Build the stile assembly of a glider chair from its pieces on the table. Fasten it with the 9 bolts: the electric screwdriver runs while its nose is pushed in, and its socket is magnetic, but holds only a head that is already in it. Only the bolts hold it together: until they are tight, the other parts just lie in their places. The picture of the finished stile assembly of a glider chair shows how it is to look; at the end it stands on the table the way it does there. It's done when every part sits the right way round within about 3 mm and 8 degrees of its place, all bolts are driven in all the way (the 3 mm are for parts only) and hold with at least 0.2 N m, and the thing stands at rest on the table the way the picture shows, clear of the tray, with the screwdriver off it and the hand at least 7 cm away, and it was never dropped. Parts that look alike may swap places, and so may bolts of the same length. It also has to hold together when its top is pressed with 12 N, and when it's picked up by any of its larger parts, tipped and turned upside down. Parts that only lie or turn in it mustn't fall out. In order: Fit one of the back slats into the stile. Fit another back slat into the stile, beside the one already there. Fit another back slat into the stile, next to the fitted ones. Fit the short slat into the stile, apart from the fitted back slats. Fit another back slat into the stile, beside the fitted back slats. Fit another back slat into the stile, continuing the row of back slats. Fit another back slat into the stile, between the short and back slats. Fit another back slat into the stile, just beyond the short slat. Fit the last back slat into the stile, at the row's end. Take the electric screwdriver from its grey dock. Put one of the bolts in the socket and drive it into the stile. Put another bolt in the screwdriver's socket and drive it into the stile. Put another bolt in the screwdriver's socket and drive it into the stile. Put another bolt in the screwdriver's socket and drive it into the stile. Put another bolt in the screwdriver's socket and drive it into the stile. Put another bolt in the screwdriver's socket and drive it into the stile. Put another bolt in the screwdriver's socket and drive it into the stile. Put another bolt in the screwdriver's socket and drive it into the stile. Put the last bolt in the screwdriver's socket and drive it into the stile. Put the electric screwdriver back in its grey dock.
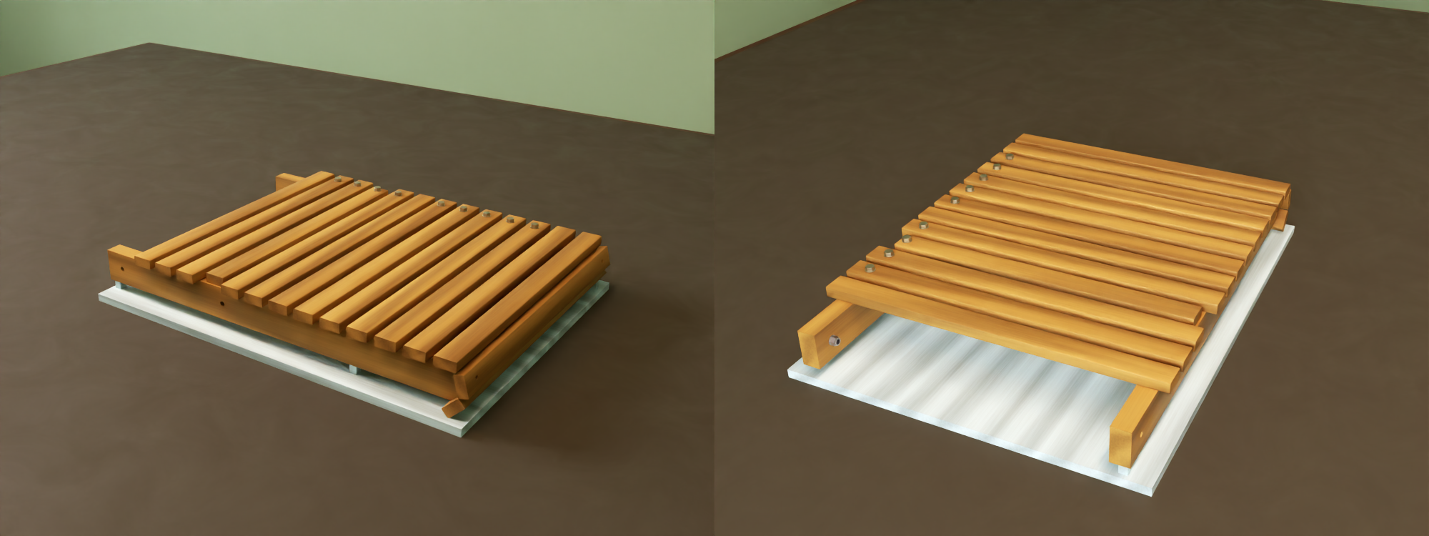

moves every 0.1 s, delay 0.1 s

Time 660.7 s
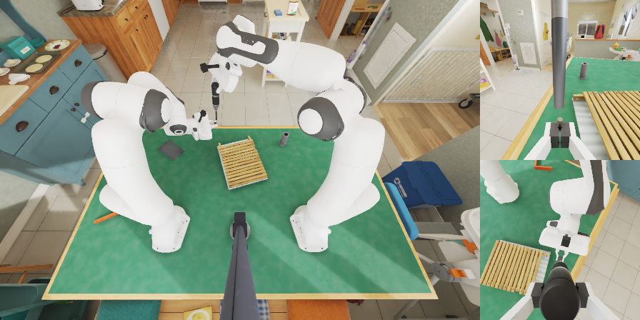C559 R470625425450583475451496587036e565579340 L465684424596514526526500403002e423578344 E500560

R500507499
R500506500
R500505500 L500499500
R500504500
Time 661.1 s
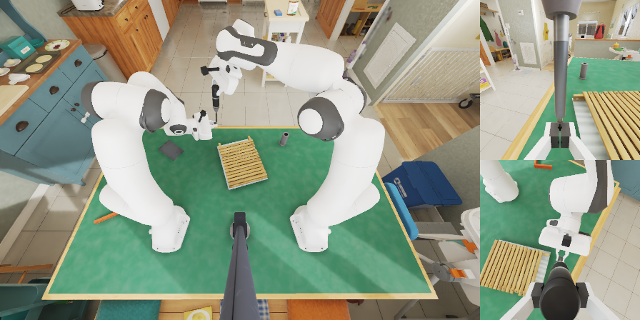C559 R470628425450583475451497587036e565579340 L465684424596514526526500403002e423578344 E500560

R500504500
R500503500
R500504500
R500504500
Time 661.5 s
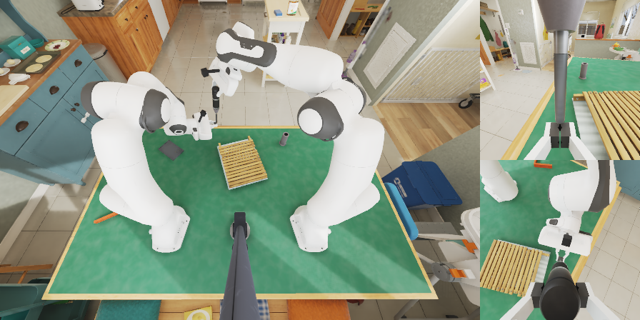C559 R470630425450583475451497587036e565579341 L465684424596514526526500403002e423578344 E500560

R500505500
R499506500
R499506500
hold
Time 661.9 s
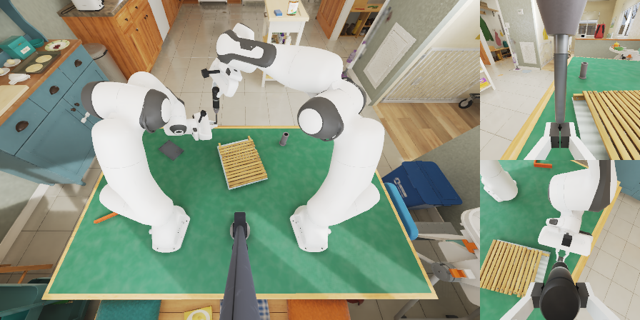C559 R470631425450583475451497587036e565579341 L465685424596514526526500403001e423578344 E500560

hold
hold
hold
R499501500 L500498500
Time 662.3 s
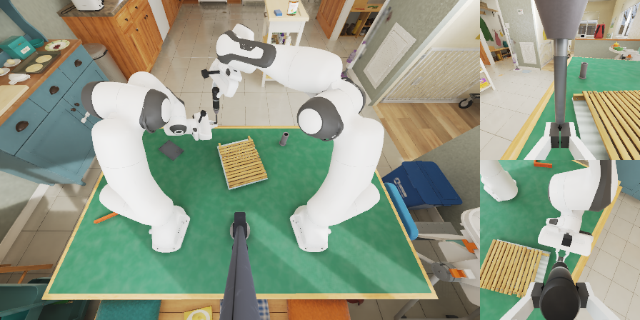C559 R470631425450583475451497587036e565579341 L465685424596514525526500403002e423578344 E500560

R500499500
R500498500
R500499500
hold
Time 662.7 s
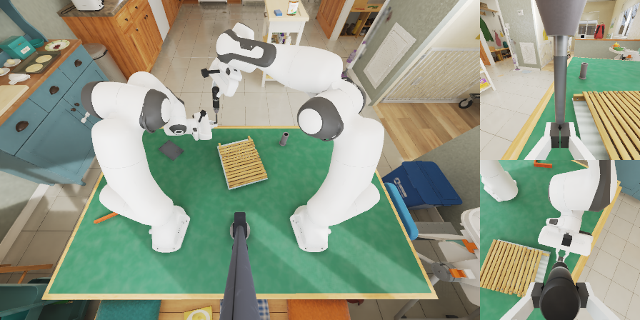C559 R470630425450583475451497587036e565579341 L465684424596514526526500403001e423578344 E500560

hold
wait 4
L500500500500500500514
L500500500500500500511
hold
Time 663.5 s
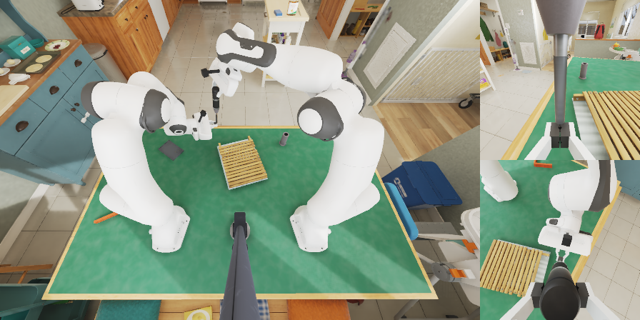C559 R470631425450583475451497587036e565579341 L465684424596514526526500403001e423578344 E500560

hold
hold
hold
R500496500
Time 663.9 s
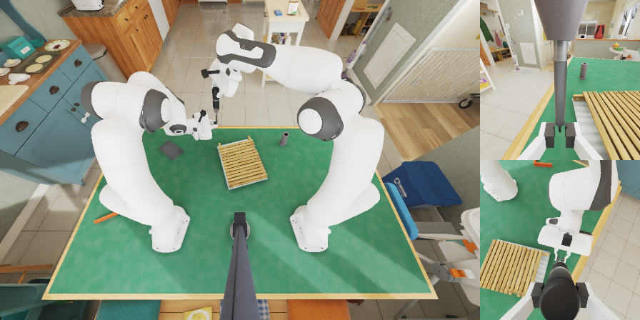C559 R470631425450583475451497587036e565579341 L465684424596514526526500403012e423578344 E500560

R501492500
R501488500
R502485500
R502486500
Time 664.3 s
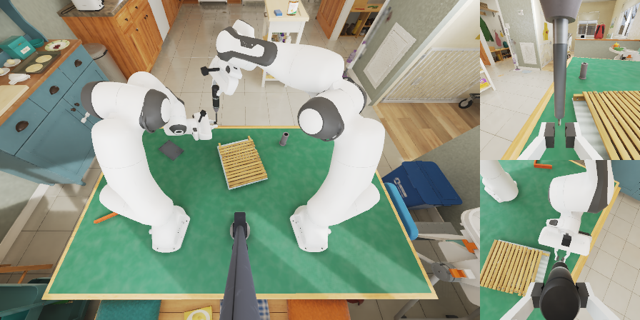C559 R470628425450583475451496587036e565579340 L465684424596514526526500403012e423578344 E500560

R502487501
R501490501
hold
R500498500
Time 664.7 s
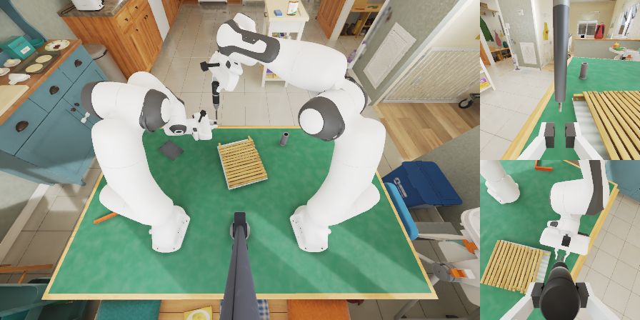C559 R470623425450583475451496587036e566579340 L465684424596514526526500403012e423578344 E500560

hold
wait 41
R501498500 L499499500
R502498498 L496499499
R506499495 L492499498501500500500
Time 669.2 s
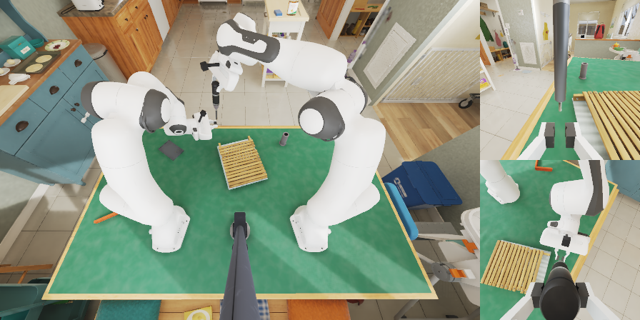C559 R470623425450583475451497587036e566579340 L465684424596514526526500403012e422578344 E500560

R513501489501500499500 L486499496503501502500
R520504483 L483499494506502504495
R528508474500500498500 L481500494511502508500
R534513469 L482503493515504511500
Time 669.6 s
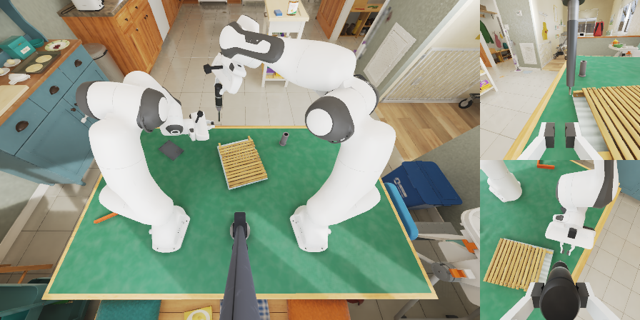C559 R474624422451584476451496587036e569573334 L461684423596515525525503403012e421577343 E500560

R537514466500500497500 L484504493519505514500
R539514465 L486506493521506515500
R539514464500499497500 L488505494521507516500
R539514465500500497500 L487506494521508516500
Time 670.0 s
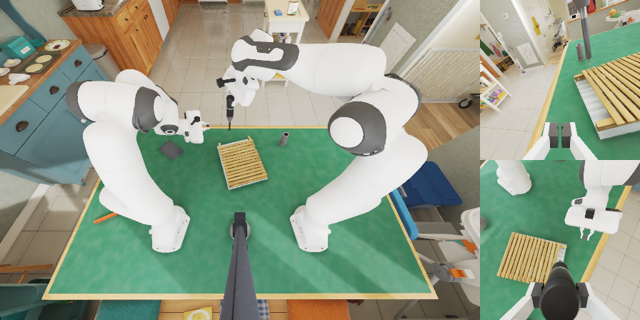C559 R490631407453585476451497587036e577564318 L453685420593526525514535407004e419574339 E500560

R538514464 L487504494521509516500e503494491
R538513465500499498500 L488506493520510516500
R539514465500499497500 L487506493519510516500
R538514465 L487506494519511515500
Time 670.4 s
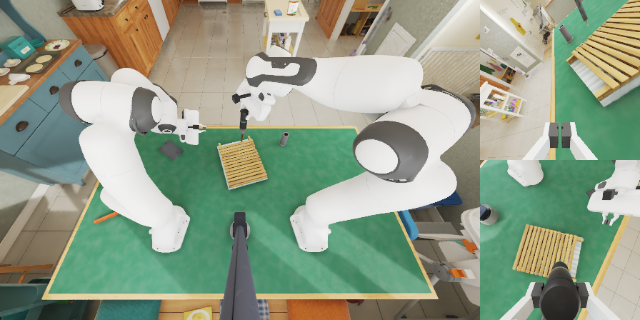C559 R505637393454586477451497587036e582559301 L448687417589539523495560421004e420571336 E500560

R537515466500500497500e515499464 L487505494519512515500
R534516469 L486506493519513515500
R528517474500499497500 L486506493518513515500
R520518481 L487507493517514515500
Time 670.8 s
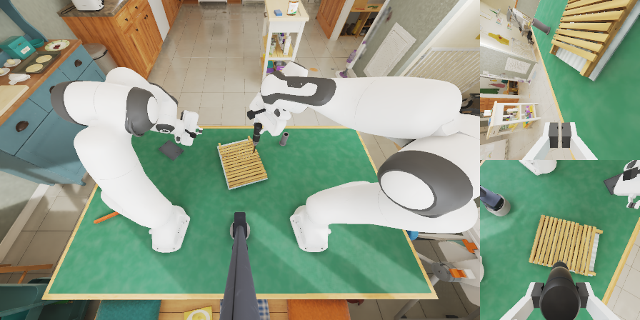C559 R523645377457588478451498587036e588558284 L441690414582553522464578448004e419569333 E500560

R512516489 L488506493517515515500
R506513495 L487507493517516515500
R502509499 L487508494516516514500
R501506500 L486507494515517514500
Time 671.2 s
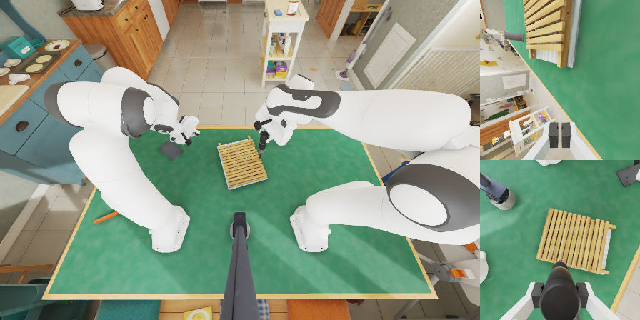C559 R529652371459588478450499587036e590559280 L436693411574565520438576481004e419568330 E500560

L486507493515518514500
L487507493515518514500
L487509493514519514500
L487508494513520514500
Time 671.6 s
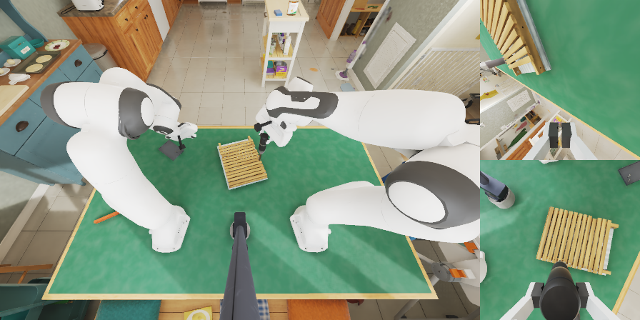C559 R529654371459588477450499587036e590559281 L430696408564575518423562516004e418567329 E500560

L487508494512520514500
L487508493511520513500
L486509493510521513500
L486509494510522513500
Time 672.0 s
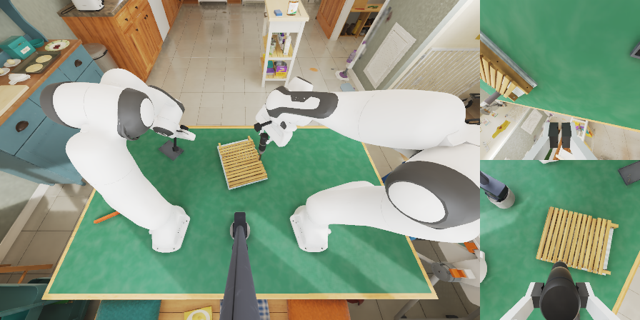C559 R529654371459588477450499587036e590559281 L424700406553583515423540550004e419567328 E500560

L487509494509522513500
L487509493508522512500
L487509493508523512500
L486509493507524512500
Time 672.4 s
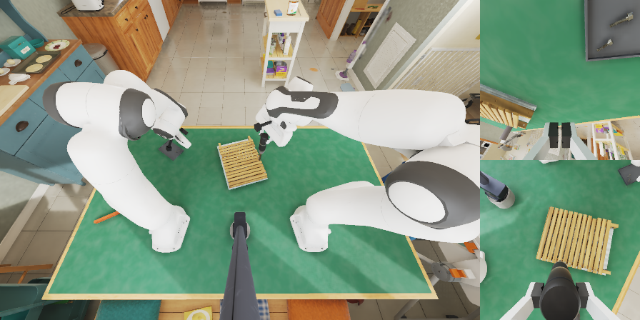C559 R529654371459588478450499587036e590559281 L418703403541590511440518578004e420567329 E500560

L487509493506524512500e507503504
L487510493505524512500
L487510493505524511500
L486510493504524511500
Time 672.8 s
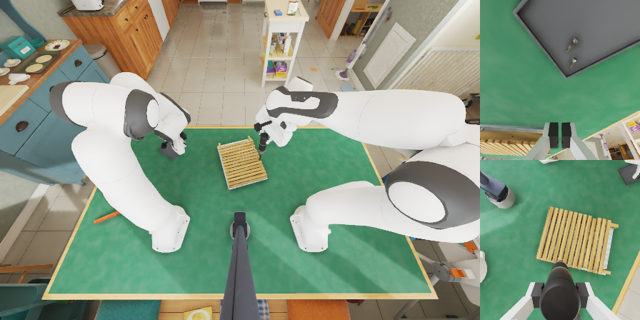C559 R529654371459588478450499587036e590559281 L413707400528596507471501596004e422568330 E500560

L486510494503524511500
L486510494502525511500
L486511493501525511500
L487510493500524510500
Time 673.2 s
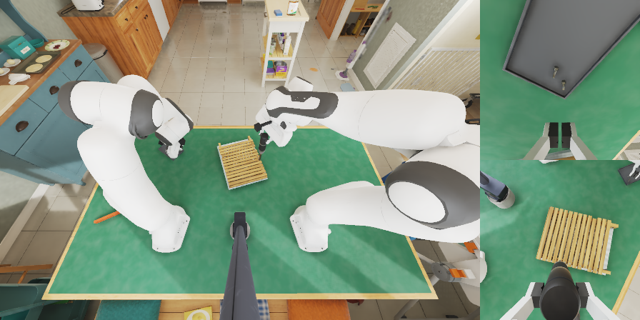C559 R529654371459588478450499587036e590559281 L406712397515599504508494599004e423570333 E500560

L489509494499522508500
L490507495499518507500
L493505497500512505500e507504504
L496503498500507503500
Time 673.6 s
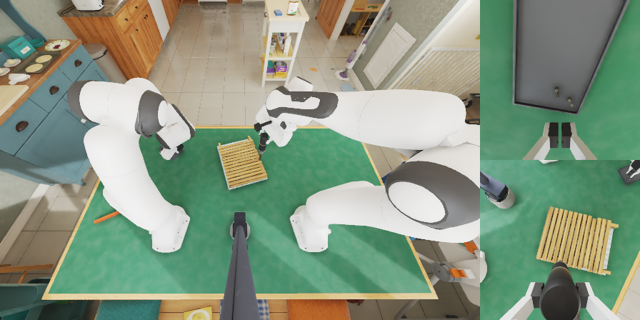C559 R529654371459588478450499587036e590559281 L401715395503600500541498591004e425572335 E500560

L498502499500503502500
hold
hold
hold
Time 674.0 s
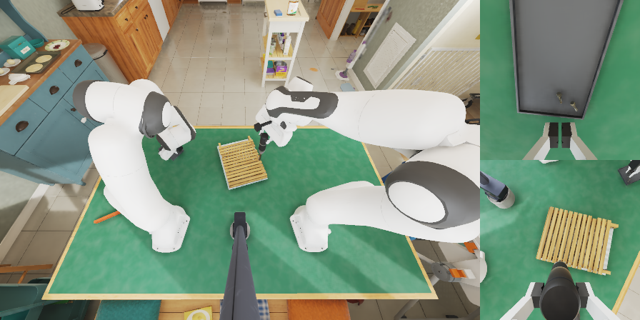C559 R529654371459588478450499587036e590559281 L400716394500600500547500588004e426573336 E500560

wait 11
R500500500 L500503500500499500500
R501501500 L500507500500498500500
R501502500 L500510500499498500500
R502503501 L500511500499498500500
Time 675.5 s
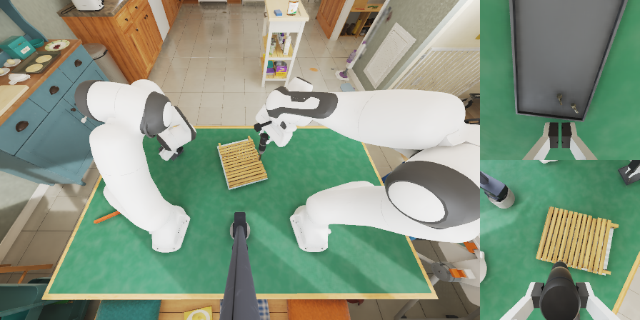C559 R529654371459588477450499587036e590559281 L400718394500600501546499589004e427574337 E500560

R502504501 L500508500500498500500
R501503500 L500505500
R501502500 L498502501
R500502500 L497501502
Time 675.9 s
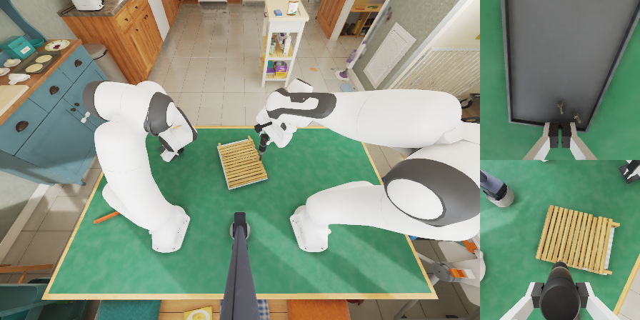C559 R529656372459588478450499587036e589559282 L400721394500600500543500590004e427576341 E500560

R500503500 L496500503
R500502500 L495500502
R501502500 L495500502
L495500502
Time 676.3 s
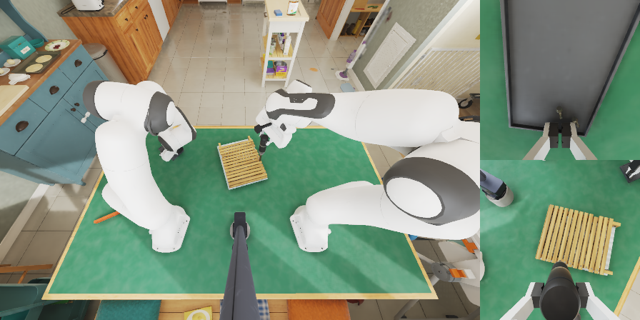C559 R529657372459588478450499587036e589558283 L399721395500600500543500590004e427577341 E500560

L495500502
R500502499 L495500502
L495500503
L495500503
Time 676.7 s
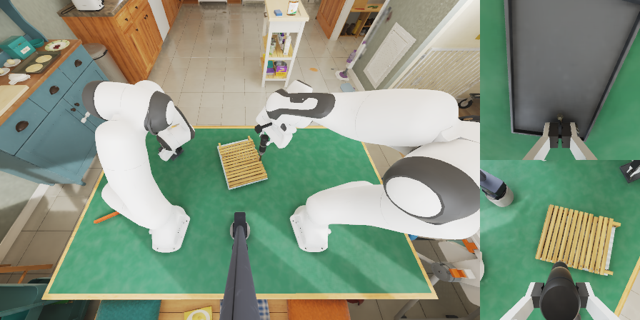C559 R530657372459588477450499587036e589558283 L397721396500600500543500590004e426577342 E500560

L495500502
L496500502
L495500502
L495499503
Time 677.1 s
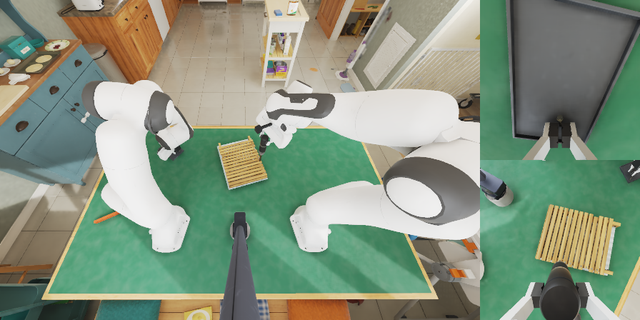C559 R530657372459588478450499587036e589558283 L395721397500600500543500590004e425577343 E500560

L495499503
L495500502500500500506
L495501501
L497500501
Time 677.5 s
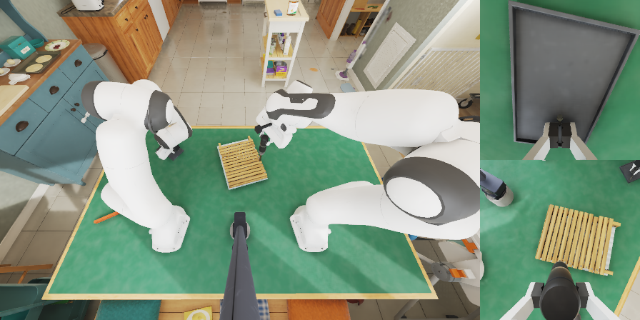C559 R530657372459588478450499587036e589558283 L392721398500600500543500590004e424578343 E500560

hold
L501500500
hold
L502500499
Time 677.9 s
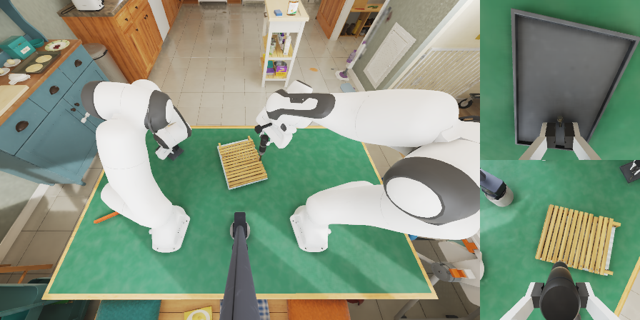C559 R530657372459588478450499587036e589558283 L392721398500600500543500590009e424578344 E500560

L502501499
L501502500
L500503500
hold
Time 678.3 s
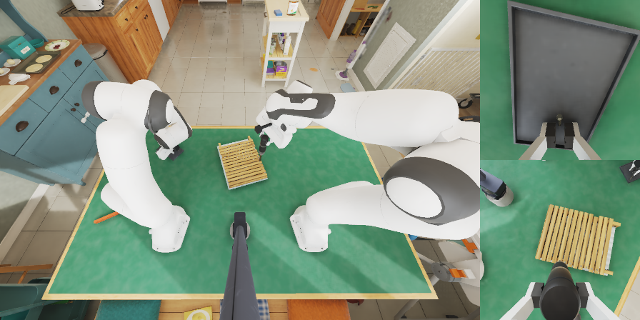C559 R530657372459588478450499587036e589558283 L393722398500600500543500590009e424578344 E500560

L500501500
L500501500
L500502500
hold
L500502500
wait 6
R500501500
R500499500
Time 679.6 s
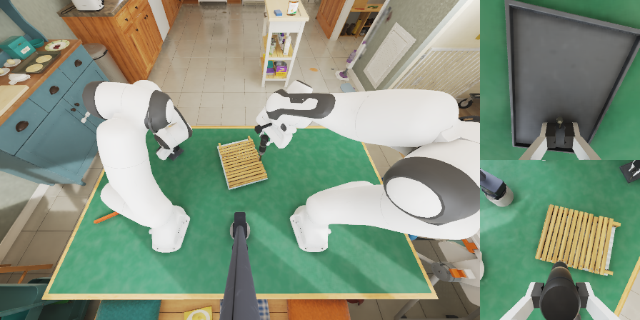C559 R530657372459588478450499587036e589558283 L392722398500600500543500590009e424579344 E500560

R500497500 L500501500
R500495500 L500500500
R499493500 L500499500
hold
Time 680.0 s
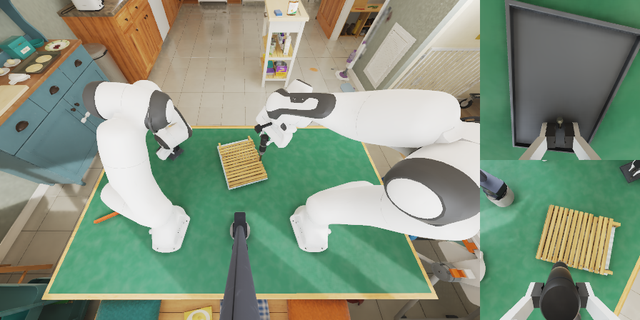C559 R530656372459588477450499587036e589559282 L392722398500600500543500590009e424579344 E500560

hold
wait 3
R500498500 L500500500500500500491
R500496500
R499495500
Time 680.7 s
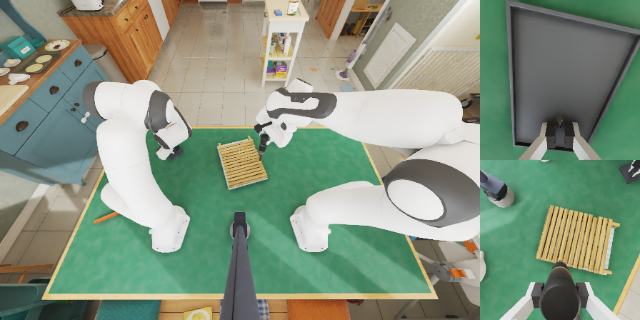C559 R529655371459588477450499587036e590559282 L392722398500600500543500590009e424578344 E500560

R499495500
R499496500
R499497500
hold
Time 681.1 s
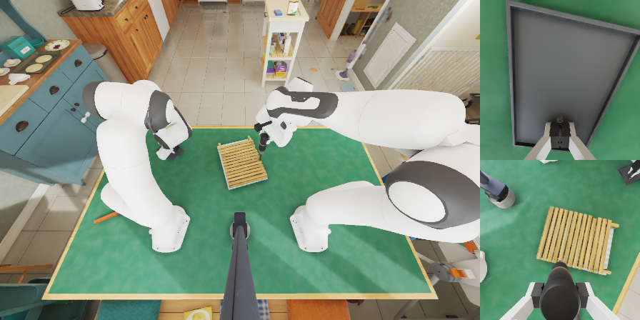C559 R529654371459588477450499587036e590559281 L392722398500600500543500590002e424578344 E500560

R500498500
L500499500
L500496500
L500494500
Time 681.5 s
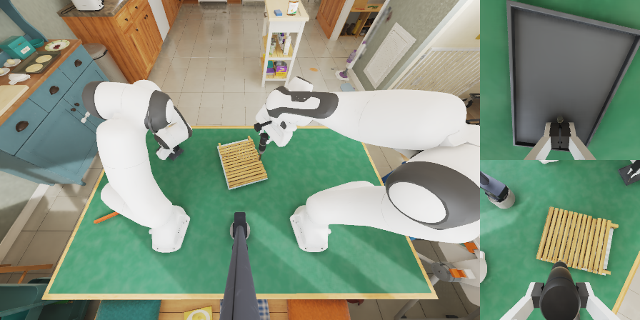C559 R529654371459588478450499587036e590559281 L392722398500600500543500590002e424578344 E500560

L501492500
L501492499
hold
hold
